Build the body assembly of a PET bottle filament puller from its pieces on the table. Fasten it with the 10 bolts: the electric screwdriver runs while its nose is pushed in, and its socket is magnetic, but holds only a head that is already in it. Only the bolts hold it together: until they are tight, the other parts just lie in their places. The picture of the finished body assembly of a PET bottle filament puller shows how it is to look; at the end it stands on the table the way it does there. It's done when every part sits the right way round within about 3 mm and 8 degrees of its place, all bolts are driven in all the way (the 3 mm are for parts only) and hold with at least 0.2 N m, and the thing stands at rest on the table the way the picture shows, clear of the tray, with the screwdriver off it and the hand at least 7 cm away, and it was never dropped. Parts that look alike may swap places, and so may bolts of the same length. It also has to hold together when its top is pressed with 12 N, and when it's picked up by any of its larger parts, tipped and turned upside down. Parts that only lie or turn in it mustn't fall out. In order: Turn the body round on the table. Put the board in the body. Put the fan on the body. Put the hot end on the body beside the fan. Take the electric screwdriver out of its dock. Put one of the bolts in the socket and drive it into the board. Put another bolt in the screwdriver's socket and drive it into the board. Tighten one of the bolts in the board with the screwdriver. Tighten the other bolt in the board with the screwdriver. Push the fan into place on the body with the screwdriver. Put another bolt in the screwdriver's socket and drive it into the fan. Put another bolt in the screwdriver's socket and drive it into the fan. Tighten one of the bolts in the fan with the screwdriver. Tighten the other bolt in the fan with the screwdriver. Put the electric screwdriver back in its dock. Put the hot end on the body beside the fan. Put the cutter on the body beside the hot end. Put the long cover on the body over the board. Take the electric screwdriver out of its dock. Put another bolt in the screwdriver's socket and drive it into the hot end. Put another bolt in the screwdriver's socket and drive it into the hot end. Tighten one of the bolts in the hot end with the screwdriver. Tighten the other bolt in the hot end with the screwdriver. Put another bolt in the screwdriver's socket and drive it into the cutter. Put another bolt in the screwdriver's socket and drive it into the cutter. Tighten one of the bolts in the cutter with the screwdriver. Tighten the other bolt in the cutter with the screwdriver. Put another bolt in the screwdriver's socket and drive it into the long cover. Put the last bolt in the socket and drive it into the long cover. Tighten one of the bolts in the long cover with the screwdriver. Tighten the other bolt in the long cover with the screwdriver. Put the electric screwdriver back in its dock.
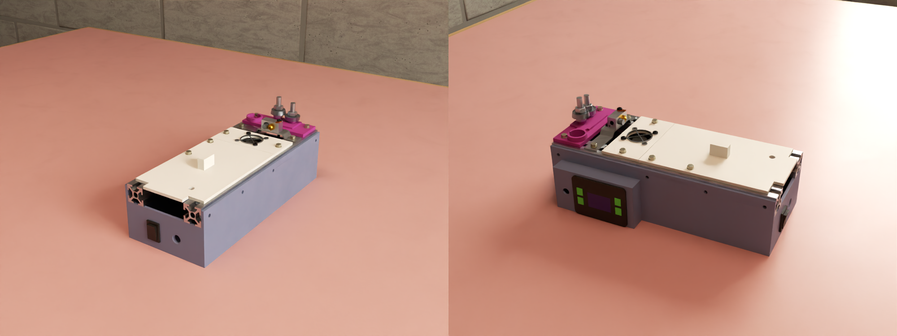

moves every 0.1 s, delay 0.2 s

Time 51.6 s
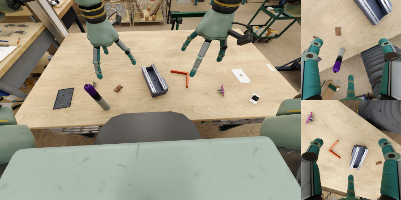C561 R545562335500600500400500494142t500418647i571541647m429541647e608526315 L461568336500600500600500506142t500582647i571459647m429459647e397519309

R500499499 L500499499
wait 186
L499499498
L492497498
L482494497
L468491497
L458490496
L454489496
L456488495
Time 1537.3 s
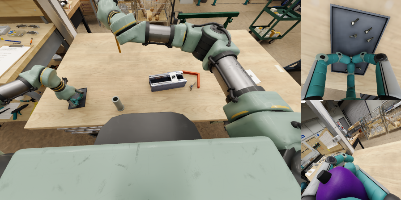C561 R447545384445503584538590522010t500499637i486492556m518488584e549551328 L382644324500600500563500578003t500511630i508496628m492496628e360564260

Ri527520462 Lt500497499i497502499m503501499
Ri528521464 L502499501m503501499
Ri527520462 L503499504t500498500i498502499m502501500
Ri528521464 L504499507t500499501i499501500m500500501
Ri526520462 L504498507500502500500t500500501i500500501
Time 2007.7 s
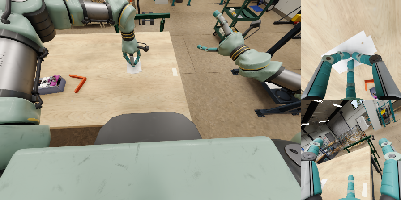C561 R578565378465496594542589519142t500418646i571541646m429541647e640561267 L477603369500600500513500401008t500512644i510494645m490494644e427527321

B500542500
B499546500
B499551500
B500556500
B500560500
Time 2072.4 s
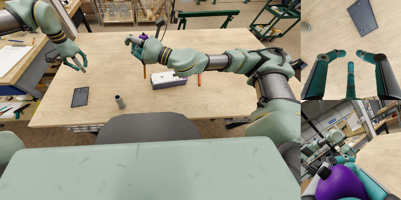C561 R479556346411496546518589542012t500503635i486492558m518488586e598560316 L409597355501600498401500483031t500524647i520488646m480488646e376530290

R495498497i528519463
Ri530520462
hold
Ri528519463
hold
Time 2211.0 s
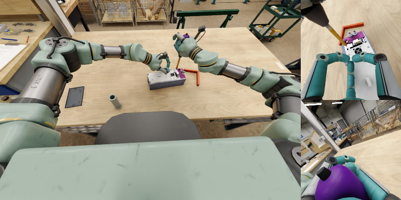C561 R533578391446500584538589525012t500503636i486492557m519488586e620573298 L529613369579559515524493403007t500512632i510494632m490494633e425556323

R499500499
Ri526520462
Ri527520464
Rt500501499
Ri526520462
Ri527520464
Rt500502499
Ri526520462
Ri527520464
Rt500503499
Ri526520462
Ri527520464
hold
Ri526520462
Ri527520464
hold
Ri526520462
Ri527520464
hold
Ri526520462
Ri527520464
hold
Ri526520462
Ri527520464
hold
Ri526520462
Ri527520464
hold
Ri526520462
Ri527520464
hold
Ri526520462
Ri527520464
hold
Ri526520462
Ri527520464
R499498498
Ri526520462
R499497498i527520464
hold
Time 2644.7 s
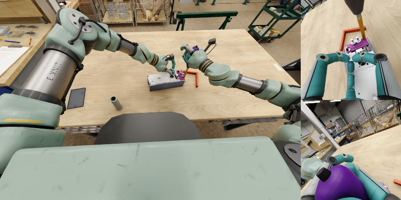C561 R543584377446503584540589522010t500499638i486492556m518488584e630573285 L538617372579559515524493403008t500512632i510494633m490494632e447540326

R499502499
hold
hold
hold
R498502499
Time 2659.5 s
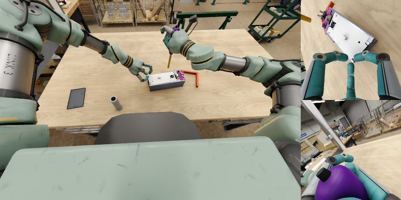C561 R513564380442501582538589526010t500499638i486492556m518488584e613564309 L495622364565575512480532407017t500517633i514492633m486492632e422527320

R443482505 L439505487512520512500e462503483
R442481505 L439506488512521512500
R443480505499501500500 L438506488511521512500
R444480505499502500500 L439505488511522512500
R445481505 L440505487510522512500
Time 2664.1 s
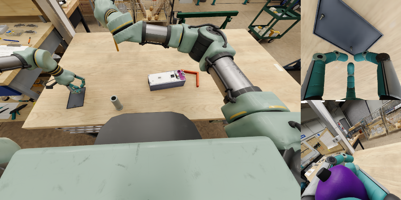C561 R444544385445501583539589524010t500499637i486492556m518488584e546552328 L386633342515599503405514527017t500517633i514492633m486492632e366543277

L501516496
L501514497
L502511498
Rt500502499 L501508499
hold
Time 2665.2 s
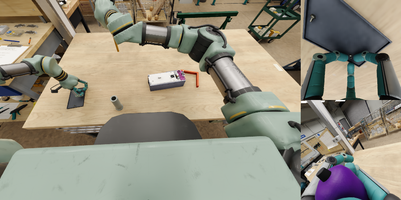C561 R444545385445501583539589524010t500499637i486492556m518488584e546552328 L385642341515599503404514526015t500515632i514492633m487492632e367549278

Li496502498m504502498
Lt500498500i498502500m502501500
Rt500501500 Lt500499501
Lt500498500i497502499m503501499
Lt500498500
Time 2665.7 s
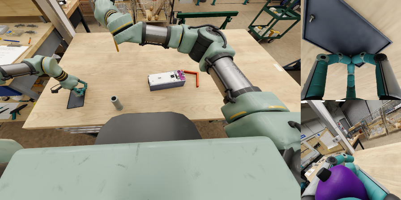C561 R444545385445501583539589524009t500500637i486492556m518488584e546552328 L385642341515599503404514526002t500510629i507496629m492496629e367549278

Lt500502503i503498504m498498504
L499499498500500501500i503498503m498498503
L496499496
L495500495499500503500i504498503
L496500496499500505500m499499501e501504502
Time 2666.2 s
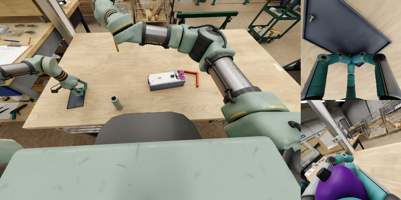C561 R444545385445501583539589524010t500499638i486492556m518488584e546552328 L385642341515599503404514526003t500511632i507495630m491495632e367549278

L497500496499500508500t500501500i505499503
L497500496499500509500i504499503
L498499496499500509500i501500501e504501506
L498498497499500507500t500503501i502499501m498499500
L499498498499500505500i503499501
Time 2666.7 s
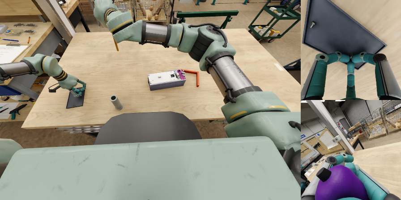C561 R447544388445501583539589524010t500499638i486492556m518488584e550552331 L386641343507600502404506526007t500511632i511494633m490494633e370548281

L500498498t500503501i504498501m497498500
hold
Lt500501500i502499500
L501498499t500502500i503498500m498499500
L501497499
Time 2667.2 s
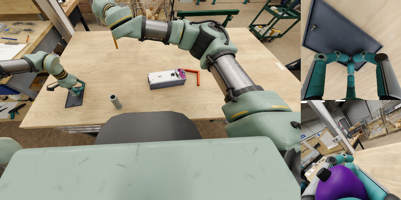C560 R444543389445501584539589524010t500499638i486492556m518488584e546551332 L382640344500600500403500526013t500514633i513493633m488493632e367547284

L501493499m498499501
L501488499i499500500
L501488499
Rt500501499
L501496498
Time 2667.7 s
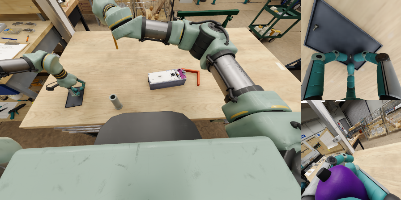C560 R444543389445501584539589524010t500499638i486492556m518488584e546551332 L382639344500600500404500526018t500516633i516491633m486492633e366546283

hold
hold
hold
hold
hold
hold
Rt500502499
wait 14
Rt500503499
hold
hold
hold
hold
hold
hold
Rt500501500
L501498499500501500500
Rt500501499 L502499499500506500500e501506503
L502501499500510500500
L502503499500513500500
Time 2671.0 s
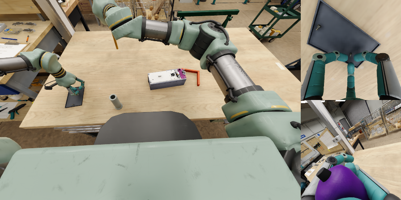C560 R444543389445501584539589524010t500499638i486492556m518488584e546551332 L382637344500600500404500527017t500516633i514491633m485492633e366545283

L501504499500511500500
L501505499500508500500
L501506499
hold
hold
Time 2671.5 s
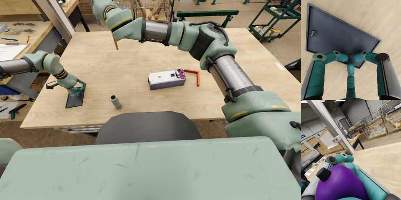C561 R447542388445501583539589524010t500499637i486492556m518488584e550550331 L386639342500600500409500541017t500516633i514491633m485492633e370546281

hold
Rt500502499
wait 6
Rt500503499 Lt500497500i497502500m502501501
L501501498t500498498i497502498m502501499
Lt500496497i495503496m505503497
Lt500494497i493504495m506504496
Lt500495498
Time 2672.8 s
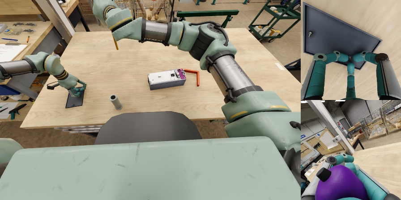C561 R447542388445501583539589524009t500500637i486492556m518488584e549550331 L386640343500600500409500542013t500514633i512492633m488493632e371547282

Lm503502499
Rt500501500 Lt500498499i497502499m503501499
hold
Lt500497499
Li497503498m503501499
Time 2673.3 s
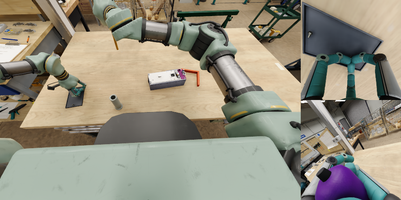C561 R448542388445501583539589524009t500500637i486492556m518488584e550550331 L386640342500600500409500542002t500510630i507495629m493497629e371547282

hold
Lt500497499i496503498
Li496504498
hold
Lt500496499i495504497m504502499
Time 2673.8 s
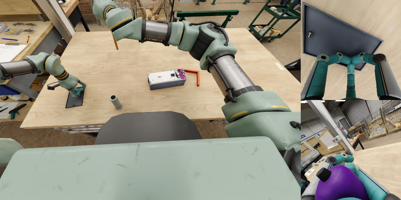C561 R448542388445501583539589524010t500499638i486492556m518488584e550550331 L386640342500600500409500542001t500509631i507495630m494497629e371547282

Lt500497499i497502498m503501499
Lt500498500i498502499m502501500
hold
hold
Li497502498
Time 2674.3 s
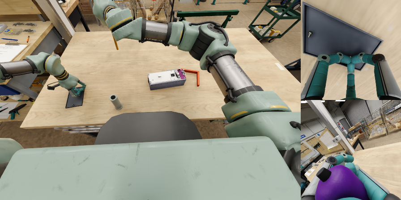C561 R448542388445501583539589524010t500499638i486492556m518488584e550550331 L386640342500600500409500542000t500508631i507496631m494497630e371547282

Lt500498499
Rt500501499
L501496499
L501493499
L501493499
L501495499
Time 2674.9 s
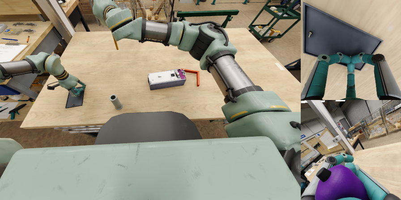C561 R447542388445501583539589524010t500499637i486492556m518488584e550550331 L386640342500600500409500542000t500508631i507496631m494496631e371547282

L501497499
hold
hold
Rt500502499
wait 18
Rt500503499
hold
hold
hold
hold
hold
Rt500502500
Rt500501500 L501496499
L501490499
L502482499501499500500
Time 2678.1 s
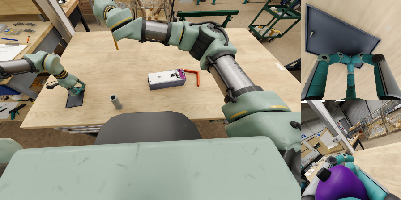C561 R448542388445501583539589524009t500500638i486492556m518488584e550550331 L386639343500600500409500542000t500508631i507496631m494496631e371546281

L504472500501496498500
L507466500501491495500
L516469502502481490500
L524476503503471485500
L529481504503465481500
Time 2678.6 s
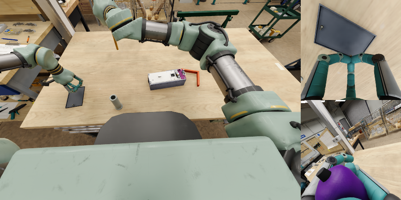C561 R448542388445501583539589524010t500499638i486492556m518488584e550550331 L388629343504600501406503535000t500508631i507496631m494496631e369543279

L529482504502463479500
L529482504500463477500
L530483503498464476500
L531483503496465476500
L531483503494466475500
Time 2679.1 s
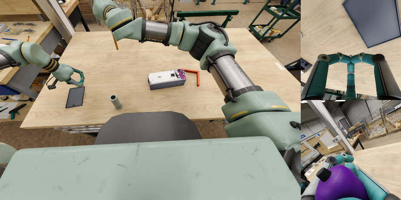C561 R448542388445501583539589524010t500499638i486492556m518488584e550550331 L401621346530594514407533482000t500508631i507496631m494496631e366545272

L531483504492468474500
L531483504490469472500
L532483505489470472500
L532484505487471471500
L531484505485473470500
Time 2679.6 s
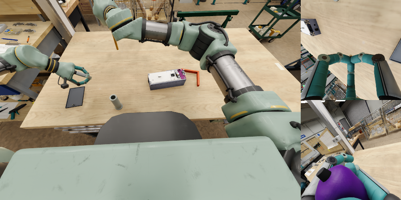C561 R448542388445501583539589524010t500499638i486492556m518488584e550550331 L417612349558577527454559433000t500508631i507496631m494496631e363550266

L530485504484475469500
L530485505483477469500
Rt500501499 L531485505481479468500
L532484506480482468500
L531484506479483467500
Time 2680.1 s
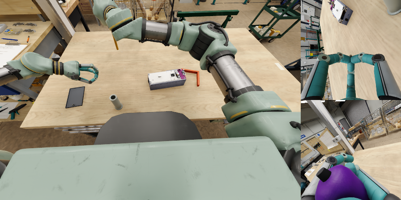C561 R448542388445501583539589524010t500499638i486492556m518488584e550550331 L430606352575555536506549413000t500508631i507496631m493496631e363554265

L531483506478485467500
L531484506478487466500
L532484506477490466500e508521513
L532485505477493466500e510520516
L533485506477495467500
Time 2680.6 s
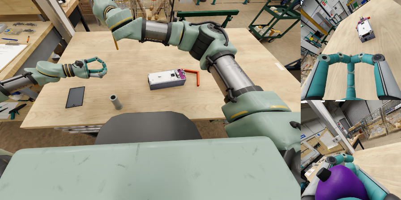C561 R448542388445501583539589524010t500499637i486492556m518488584e550550331 L444599355587526542543503410000t500508631i507496631m493496631e365561268

Rt500502499 L535485508480495470500e514518520
L536489511486497479500
L535492512493498488500e516510525
L529495511
L521497508
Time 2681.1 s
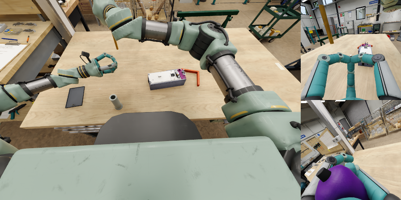C561 R448542388445501583539589524010t500499637i486492556m518488584e550550331 L461592360589499545540456419000t500508631i507496631m493496631e371570278

hold
L505498500
hold
hold
L501498499
hold
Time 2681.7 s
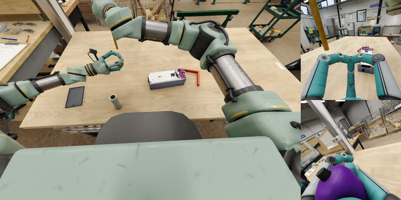C560 R444543389445501584539589524010t500499637i486492556m518488584e545551332 L462593364589498545539456420000t500508631i507496631m493496631e369572283

hold
hold
hold
hold
Rt500503499
hold
hold
hold
hold
hold
Rt500501499
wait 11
Rt500502499
hold
hold
hold
R504498494
R508499487
R513500479
R517501473
R517501475499501499500
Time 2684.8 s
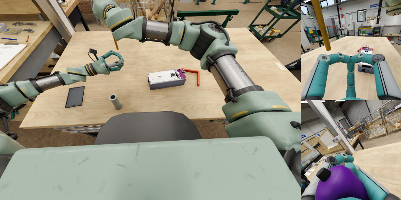C560 R445543388445501584539589524010t500499637i486492556m518488584e547552332 L462593364589498545539456420000t500508631i507496631m493496631e369572283

R513501479
R508499487
hold
hold
hold
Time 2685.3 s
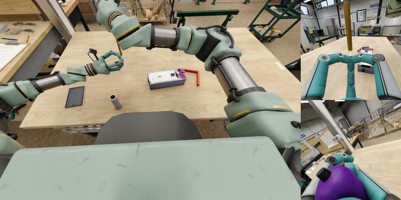C560 R451544378446502584539589523010t500499637i486492556m518488584e552554332 L462593364589498545539456420000t500508631i507496631m493496631e369572283

Rt500503499
hold
hold
hold
hold
Rt500501500
R502498498
hold
hold
hold
hold
hold
hold
hold
hold
hold
hold
Rt500501499
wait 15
Rt500502499
hold
hold
hold
hold
hold
hold
hold
hold
hold
hold
hold
hold
Rt500503499
hold
hold
hold
hold
hold
Rt500501500
hold
hold
hold
hold
hold
hold
hold
hold
hold
hold
hold
hold
hold
Rt500501499
hold
Ri525521463
hold
hold
hold
hold
Rt500502499
hold
hold
hold
hold
hold
hold
hold
hold
hold
hold
hold
hold
hold
hold
Rt500503499
hold
hold
hold
Rt500502499
Ri525520463
hold
Rt500501499
hold
hold
hold
hold
hold
R500502499
R498506499
R498507499
